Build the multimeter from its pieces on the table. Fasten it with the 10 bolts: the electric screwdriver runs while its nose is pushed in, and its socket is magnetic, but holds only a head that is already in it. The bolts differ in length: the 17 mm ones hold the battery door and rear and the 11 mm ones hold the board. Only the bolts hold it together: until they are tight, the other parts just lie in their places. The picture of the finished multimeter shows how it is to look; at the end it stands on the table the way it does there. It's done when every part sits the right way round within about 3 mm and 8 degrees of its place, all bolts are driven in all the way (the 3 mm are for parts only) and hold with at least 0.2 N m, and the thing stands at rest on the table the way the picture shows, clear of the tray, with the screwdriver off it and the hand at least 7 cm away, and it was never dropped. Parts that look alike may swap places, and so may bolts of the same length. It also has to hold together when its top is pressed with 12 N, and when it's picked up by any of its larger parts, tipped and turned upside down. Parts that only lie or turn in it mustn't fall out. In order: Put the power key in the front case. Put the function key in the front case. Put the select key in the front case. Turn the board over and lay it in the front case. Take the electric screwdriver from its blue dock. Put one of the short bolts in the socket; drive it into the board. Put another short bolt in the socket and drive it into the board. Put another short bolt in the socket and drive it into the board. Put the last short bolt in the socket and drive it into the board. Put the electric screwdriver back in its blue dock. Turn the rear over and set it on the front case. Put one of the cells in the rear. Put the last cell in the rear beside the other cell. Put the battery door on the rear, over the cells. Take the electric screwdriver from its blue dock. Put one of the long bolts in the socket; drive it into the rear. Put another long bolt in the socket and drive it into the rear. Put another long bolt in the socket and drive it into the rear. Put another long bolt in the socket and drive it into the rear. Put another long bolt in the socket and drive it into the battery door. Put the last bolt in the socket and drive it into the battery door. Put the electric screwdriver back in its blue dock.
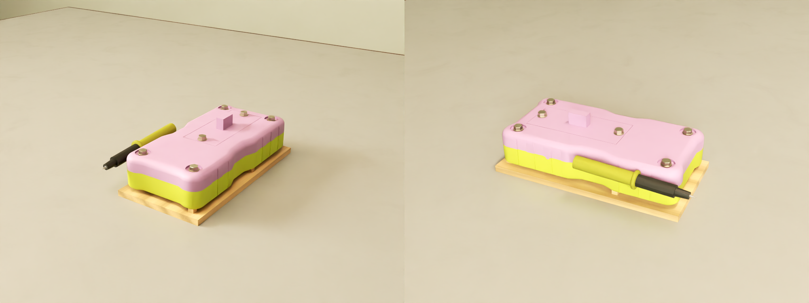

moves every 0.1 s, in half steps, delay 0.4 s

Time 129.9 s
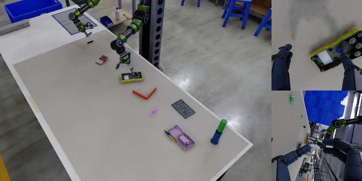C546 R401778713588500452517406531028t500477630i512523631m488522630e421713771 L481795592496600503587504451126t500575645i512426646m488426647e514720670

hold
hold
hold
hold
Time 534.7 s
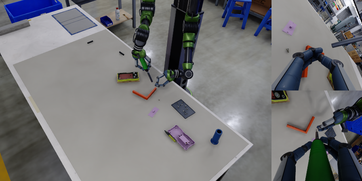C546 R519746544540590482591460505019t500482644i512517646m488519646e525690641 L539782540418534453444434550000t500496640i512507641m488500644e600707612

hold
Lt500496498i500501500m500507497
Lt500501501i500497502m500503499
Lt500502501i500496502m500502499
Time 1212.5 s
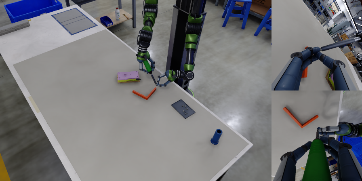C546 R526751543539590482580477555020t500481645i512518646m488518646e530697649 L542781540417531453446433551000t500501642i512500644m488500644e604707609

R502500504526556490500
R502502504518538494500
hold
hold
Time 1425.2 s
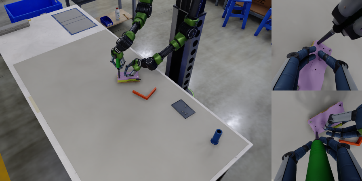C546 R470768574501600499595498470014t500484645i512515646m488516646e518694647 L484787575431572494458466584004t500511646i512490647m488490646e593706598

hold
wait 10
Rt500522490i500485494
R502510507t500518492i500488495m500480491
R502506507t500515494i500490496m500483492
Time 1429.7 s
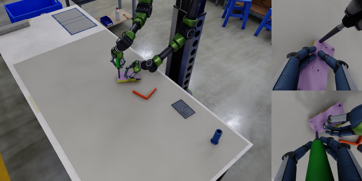C546 R470767574501600499595498470016t500483645i512515646m488516646e518694648 L484791574431572495458465584003t500511646i512490647m488492646e591706597

Lm500494502
R500502503
R502500501 L501504498
R502496501 Lm500494502
R502492501 Lm500493502
R502486501
R502482501 Lm500491503
R502476501
R503478502 L502502504m500490504
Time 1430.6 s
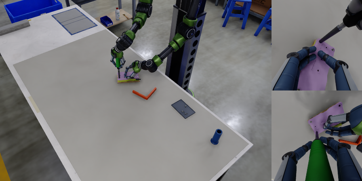C546 R470767574502600499595498470016t500483645i512516646m488516646e518694648 L484791574431572495458465584003t500511646i512490647m488493646e590706596

R503476502 L502498504m500490504
R503476502 L503492502m500489504
R503478502 L503484502
R502482501 L503474502
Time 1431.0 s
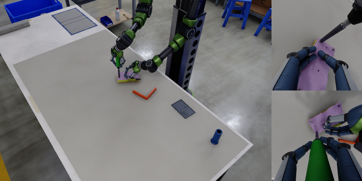C546 R470764574501600499595498470016t500483645i512516646m488516646e519695648 L484791574431572495458465584003t500511646i512490647m488493645e590706596

L502474501
Lm500504499
L502492501m500507498
hold
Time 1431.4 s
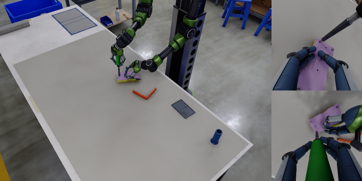C546 R471760574501600499595498470016t500483645i512516646m488516646e519695649 L485789574431572495458465584007t500511646i512490647m488483649e593706598

Lm500504498
R500496503
hold
hold
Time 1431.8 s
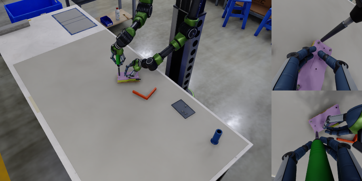C546 R471760574501600499595498470016t500483645i512516646m488516646e519695649 L485787574431572495458465584006t500511646i512490647m488487648e594706598

hold
hold
hold
hold
hold
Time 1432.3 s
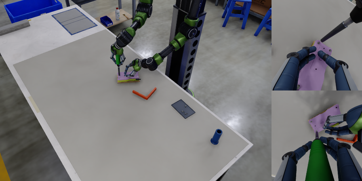C546 R470760574501600499595498470016t500483645i512516646m488516646e519695649 L485787574431572495458465584004t500511646i512490647m488490646e594706598

hold
hold
hold
hold
hold
hold
Rt500510497
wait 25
Rt500510496
hold
hold
R500494503m500490497 L500494503
R500488503 L500484503
R499478502 L500470503
R499464502 L502448501
R499458502m500489496 L503438500
R499462504 L504440498
R501472506 L503456500
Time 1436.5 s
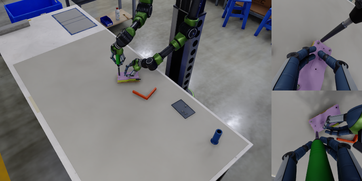C546 R470759574501600499595498470016t500483645i512516646m488517646e519695649 L484786574431572495458465584004t500511646i512490647m488490646e595707599

L503476502
hold
hold
hold
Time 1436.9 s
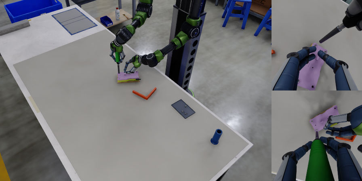C546 R470753574501600499595498470016t500483645i512516646m488517646e519695649 L485776574431572495458466584004t500511646i512490647m488490646e599707602

L502498501
R502496501
hold
R502504501 L502506501e498508499
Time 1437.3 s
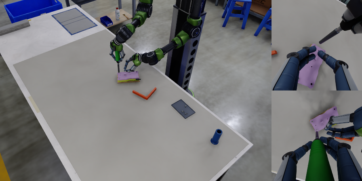C546 R470752575501600499595498470016t500483645i512516646m488517646e519696650 L485774574431572495458465584004t500511646i512490647m488490646e600707602

R500518503e498520499 L502520501e497520498
R500532503e498534499 L500534503e498534499
R500534503e498536499 L500536503e498538499
R502522501 L500524503
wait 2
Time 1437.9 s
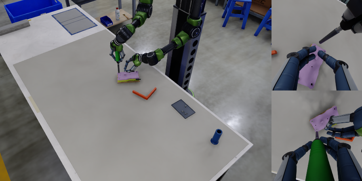C546 R470754574501600499595498470016t500483645i512516646m488517646e519698649 L485776574431572495458465584004t500511646i512490647m488490646e600710602

hold
hold
R500498503
hold
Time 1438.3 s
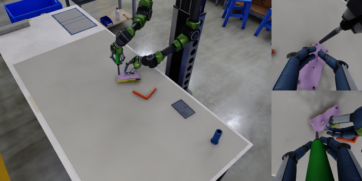C546 R470758574501600499595498470016t500483645i512516646m488517646e519701649 L485780574431572495458465584004t500511646i512490647m488490646e600713602

hold
L502498501t500502500i500498500m500498500
L512500494498500499500
L524500486498502496500
L547504469500504490500
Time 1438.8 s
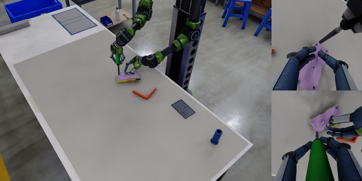C546 R470758574501600499595498470016t500483645i512516646m488517646e519701649 L485781574431572495458465584004t500511646i512490647m488490646e600713602

L568508452500504484500
L588512437499504482500
L597514428498506480500
L598512427499506479500
L598512430499506479500
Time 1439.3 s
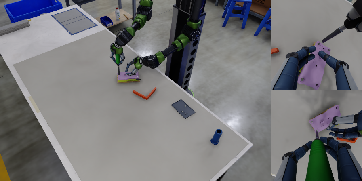C546 R470758575501600499595498470016t500483645i512516646m488517646e519701649 L490781570434575496458467584008t500513646i512489647m488488646e601713602

L597510431499506479500
L600512431497506478500
L600508431497506478500
L603508431499506476500
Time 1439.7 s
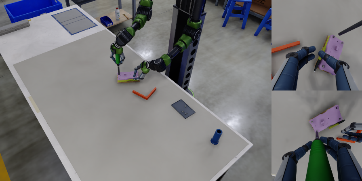C546 R470758574501600499595498470016t500483645i512516646m488517646e519701649 L506784558442582497457472586008t500513646i512488647m488488646e602713603

L601506432499506476500
L601508432499506476500
L600506434497506478500
L600506431499506479500
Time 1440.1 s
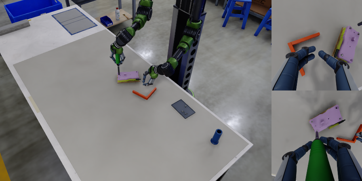C546 R470758574501600499595498470016t500483645i512516646m488517646e519701649 L524786546453588499457478588008t500513646i512488647m488488646e601713600

L595506430500506477500
L594510429499506476500
L594510429499508476500
L594508429497508478500
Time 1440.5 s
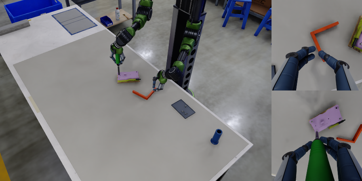C546 R470758574501600499595498470016t500483645i512516646m488517646e519701649 L542787534464593500458484589008t500513646i512488647m488488646e600712594

L595508430497506478500
L597510431497506478500
L600510431499506476500
L599510432499506479500
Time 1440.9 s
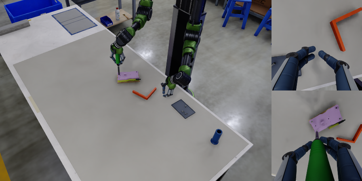C546 R470758574501600499595498470016t500483645i512516646m488517646e519701649 L559790521477597501460490591008t500513646i512488647m488488646e599711583

L594512439499506479500
L584516449499506482500
L560516463498504486500
L534514479499502492500
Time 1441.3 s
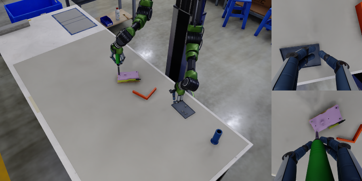C546 R470758574501600499595498470016t500483645i512516646m488517646e519701650 L576792509489599501462495592008t500513646i512488647m488488646e600707571

L515508491
hold
hold
L500496503
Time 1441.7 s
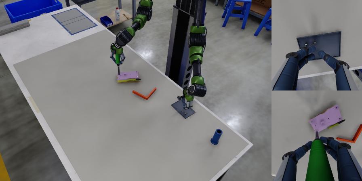C546 R470758574501600499595498470016t500483645i512516646m488517646e519701650 L589795500499600501464499593008t500513646i512488647m488488646e601702561

hold
hold
hold
hold
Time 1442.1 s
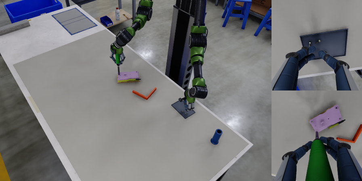C546 R470758574501600499595498470016t500483645i512516646m488517646e519701650 L591796499500600500465500594008t500513646i512488647m488488646e601702560

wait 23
L500498503
L494504501498500499500
L488512499498498499500
L482522496498496499500
L480526497
L486524499
L494516501500498500500
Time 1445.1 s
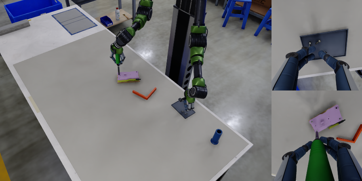C546 R470758574501600499595498470016t500483645i512516646m488517646e519701650 L590797499500600500464500593008t500513646i512488647m488488646e601701559

L500508503
hold
hold
hold
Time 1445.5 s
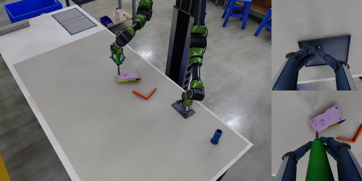C546 R470758574501600499595498470016t500483645i512516646m488517646e519701650 L587801498501600500463500593008t500513646i512488647m488488646e600698554

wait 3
L500500503
hold
L502502501
hold
L502500501
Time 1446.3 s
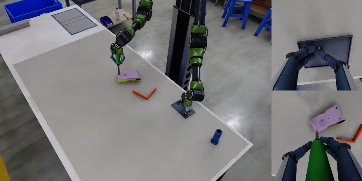C546 R470758574501600499595498470016t500483645i512516646m488517646e519701650 L587802498501600500462500593008t500513646i512488647m488488646e600698553

L500500503
L502502504
L502502504
L500496503i500499500
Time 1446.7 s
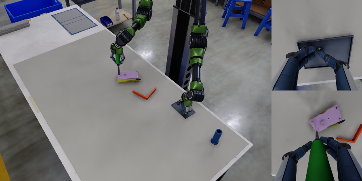C546 R470758574501600499595498470016t500483645i512516646m488517646e519701650 L587803498501600500462500593008t500513646i512488647m488488646e600697552

hold
hold
L502498504
hold
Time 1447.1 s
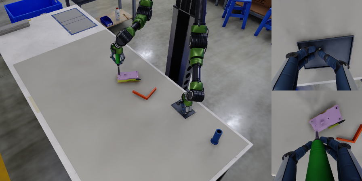C546 R470758575501600499595498470016t500483645i512516646m488517646e519701650 L587803497500600500463500593008t500513645i512489647m488488646e600696551

hold
hold
hold
L499498504
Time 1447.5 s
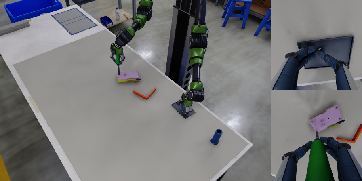C546 R470758574501600499595498470016t500483645i512516646m488517646e519701650 L587803497501600500462500593008t500513646i512488647m488488646e600697551

hold
hold
L499500504t500498500i500503500m500502500
L499498504t500495500i500505500m500505500
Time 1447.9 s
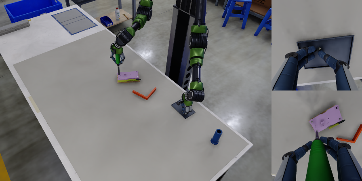C546 R470758574501600499595498470016t500483645i512516646m488517646e519701650 L587803498501600500462500593008t500513645i512488647m488488646e600697552

Li500505500
Lt500495500i500505500m500505500
L500500503t500499499i500502499m500501499
Ri500495499 Lt500493497i500506498m500506498
